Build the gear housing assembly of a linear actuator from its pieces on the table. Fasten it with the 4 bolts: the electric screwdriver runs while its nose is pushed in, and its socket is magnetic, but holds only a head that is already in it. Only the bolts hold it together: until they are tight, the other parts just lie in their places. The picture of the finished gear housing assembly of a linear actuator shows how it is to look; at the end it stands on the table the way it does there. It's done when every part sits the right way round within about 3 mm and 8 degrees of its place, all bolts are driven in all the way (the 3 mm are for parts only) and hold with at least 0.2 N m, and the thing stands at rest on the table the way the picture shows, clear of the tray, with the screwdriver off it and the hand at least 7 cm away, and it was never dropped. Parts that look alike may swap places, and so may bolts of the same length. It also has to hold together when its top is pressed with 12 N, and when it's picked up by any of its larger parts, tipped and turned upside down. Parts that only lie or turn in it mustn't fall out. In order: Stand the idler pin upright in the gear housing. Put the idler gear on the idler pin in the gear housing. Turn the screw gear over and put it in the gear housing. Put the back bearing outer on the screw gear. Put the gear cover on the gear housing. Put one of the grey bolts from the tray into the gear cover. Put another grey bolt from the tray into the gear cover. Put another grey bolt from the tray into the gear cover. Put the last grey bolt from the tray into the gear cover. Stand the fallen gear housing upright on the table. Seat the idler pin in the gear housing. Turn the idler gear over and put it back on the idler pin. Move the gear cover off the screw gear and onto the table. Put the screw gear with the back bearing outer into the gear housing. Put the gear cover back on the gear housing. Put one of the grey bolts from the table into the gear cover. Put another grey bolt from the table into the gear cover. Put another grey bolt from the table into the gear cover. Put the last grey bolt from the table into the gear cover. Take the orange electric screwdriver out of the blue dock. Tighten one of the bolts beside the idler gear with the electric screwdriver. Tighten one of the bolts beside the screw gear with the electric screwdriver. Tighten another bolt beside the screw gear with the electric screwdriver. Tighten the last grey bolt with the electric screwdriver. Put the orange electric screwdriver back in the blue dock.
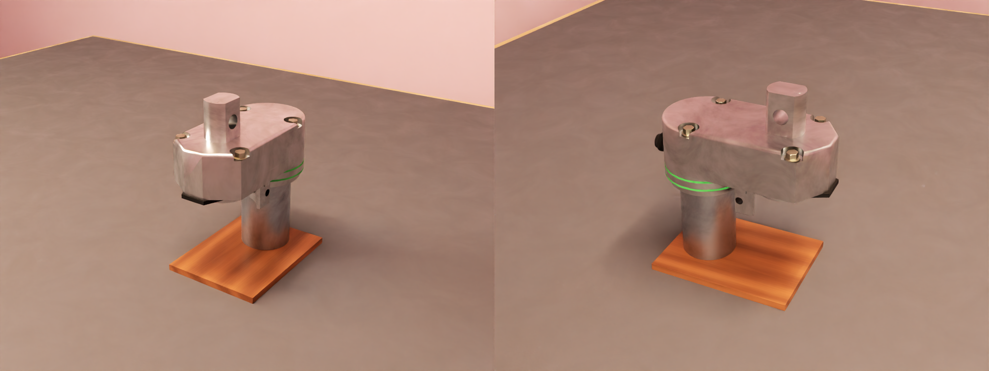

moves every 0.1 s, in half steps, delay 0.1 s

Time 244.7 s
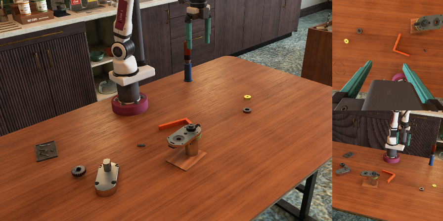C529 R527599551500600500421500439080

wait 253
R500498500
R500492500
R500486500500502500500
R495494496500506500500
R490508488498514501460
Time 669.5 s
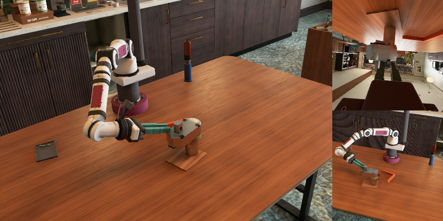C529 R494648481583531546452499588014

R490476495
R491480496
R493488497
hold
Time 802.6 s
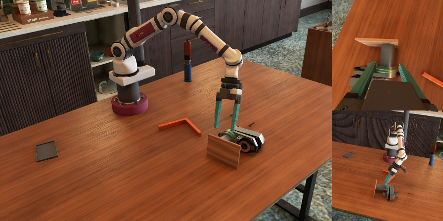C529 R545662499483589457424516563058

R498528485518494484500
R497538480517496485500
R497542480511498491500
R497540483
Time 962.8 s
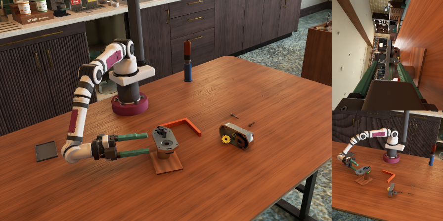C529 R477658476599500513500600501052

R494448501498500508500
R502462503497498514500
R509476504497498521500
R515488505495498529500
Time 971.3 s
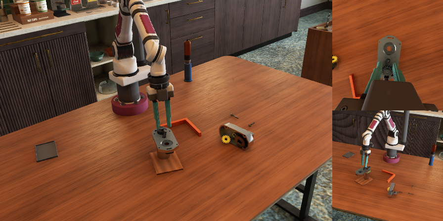C529 R491647483503599487403500476026

R498504497
R498504497
R499508498
R499512498
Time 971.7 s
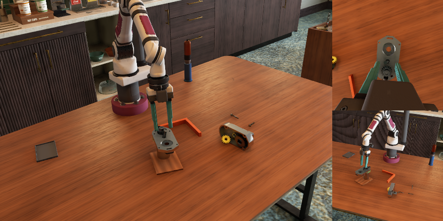C529 R491648483503599487403500476038

R500518500
R500522500
R501520502
R499514503
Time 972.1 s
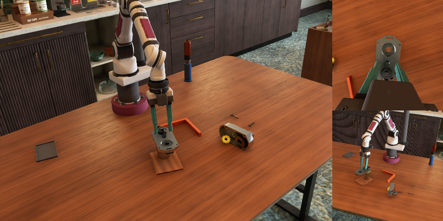C529 R491651482503599487403500476038

R500508500
hold
R500500500
R498500501500500500462
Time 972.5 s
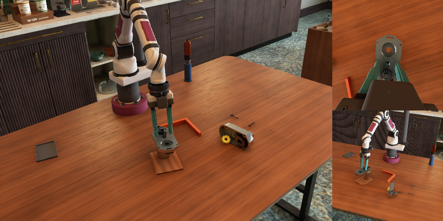C529 R491653483503599487403500476038

R500500500
hold
hold
hold
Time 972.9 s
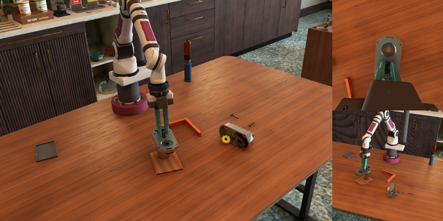C529 R491653483503599487403500476009

hold
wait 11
R498502501
R498504501
R498506501
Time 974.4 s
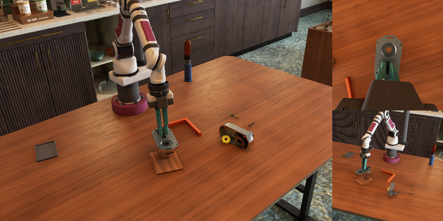C529 R491653483504599487403500476008

R498508501
hold
R498510501
R498512501
R500500500500500500500
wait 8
R500500500500500500514
hold
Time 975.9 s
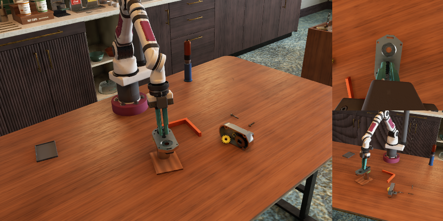C529 R491653483504599487403500476008

hold
hold
hold
R498496501
R498488501
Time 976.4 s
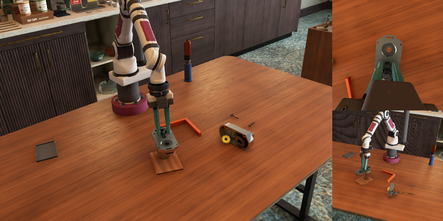C529 R491653483504599487403500476022

R500476500
R499466498
R499466498501500502500
R499476498
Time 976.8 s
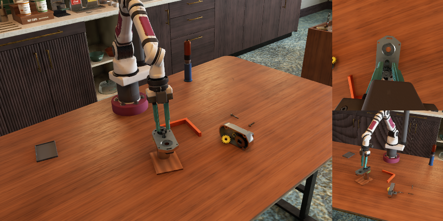C529 R490648483504599487403500476022

R502488499
R500496500
hold
hold
hold
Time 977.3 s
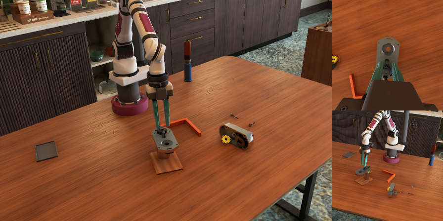C529 R491645482503599487403500476022

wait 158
R500494500
R500484500500500500530
R503480501500498500500
R508484502500494500500
R517490504500486500500
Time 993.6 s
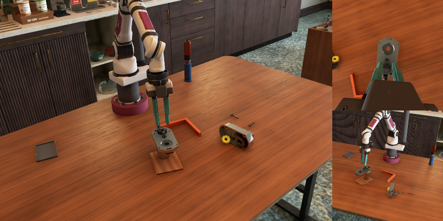C529 R491643482503599487403500476023

R523496507502476499500
R534500512502464499500
R545504515502452499500
R553508516503444498500
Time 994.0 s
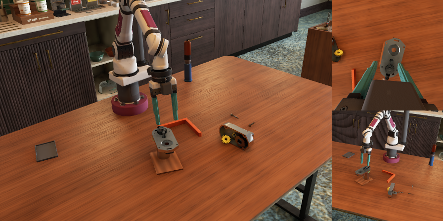C529 R496642484506599488409500459052

R557512519503440498500
R559514522502438496500
R559518522502438496500
R558520525501440494500
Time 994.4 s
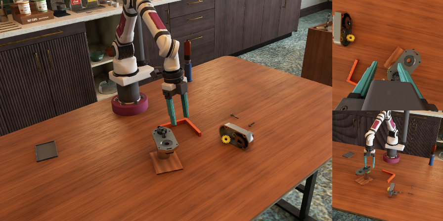C529 R507644488511599494434502425052

R559522527500440496500
R558522525499440494500
R558524525500440493500
R558526525500440493500
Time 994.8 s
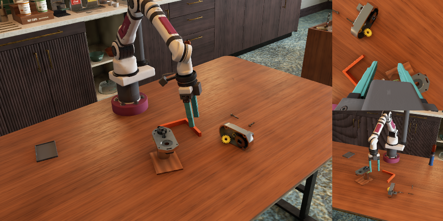C529 R519648493515599500472504404052

R557528523500440493500
R556530526499440491500
R555532527501440490500
R551532525501444490500
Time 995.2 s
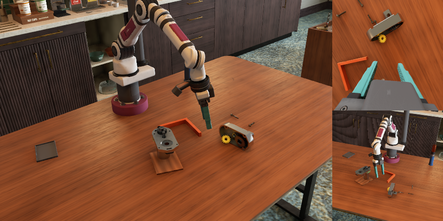C529 R531654499518598507516504401052

R545532523499448491500
R539530521499458491500
R529526517497468492500
R524524511499476494500
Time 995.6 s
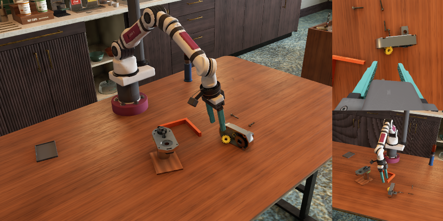C529 R541661504519597515551503414052

R520524509500482496500
R515530509501490497500
R511532507499496498500
R508530505
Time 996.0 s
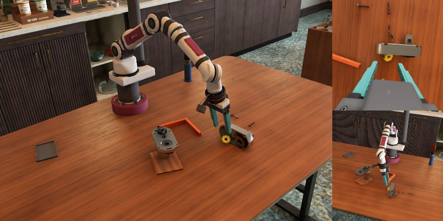C529 R545666506520596517563501422052

R505524504
R501514502
R500506500
hold
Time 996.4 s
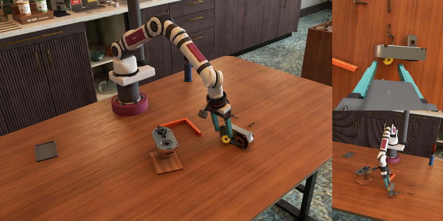C529 R546671507520596517563500422052

hold
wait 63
R500502500
R500512500
R503522501
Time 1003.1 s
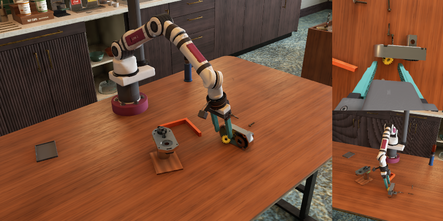C529 R546672507520596517563500422052

R504530502
R505532504
R505526504
R505518504
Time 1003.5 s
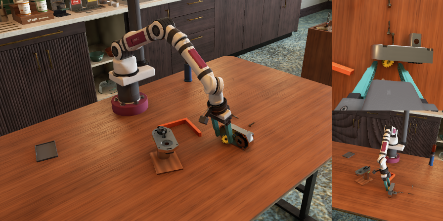C529 R547678507520596517563500422052

R504512502
R504508502
R504506502
R501506502
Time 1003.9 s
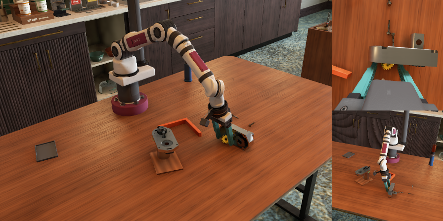C529 R548680508520596517563500422052

R501504502
hold
R501502502
R500502500500500500460
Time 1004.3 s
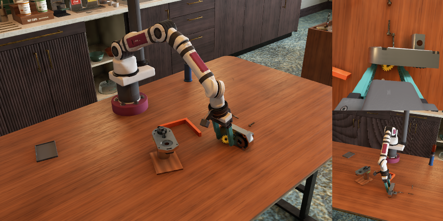C529 R548681508520596517563500422052

R500502500500500500460
R500500500500500500460
R500500500500500500490
R500500500500500500490
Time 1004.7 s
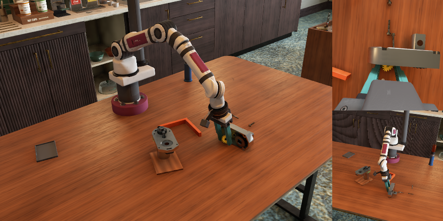C529 R548681508520596517563500422034

R500500500500500500490
R500500500500500500490
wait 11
R497498499
R490496495
R483496492
R476496489
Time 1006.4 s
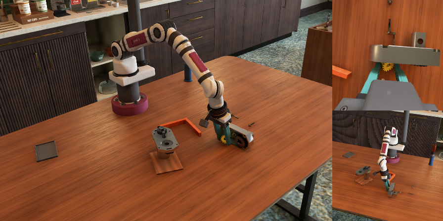C529 R547681508521596517563500422034

R473498486
R472498485
R472500485
R471500483
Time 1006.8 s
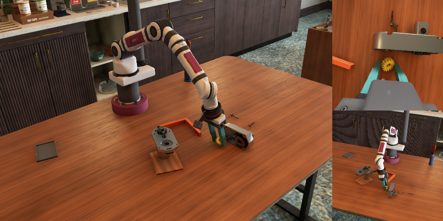C529 R541680505521596517563500422034

R472502485
R472502485
R474504485
R479504489
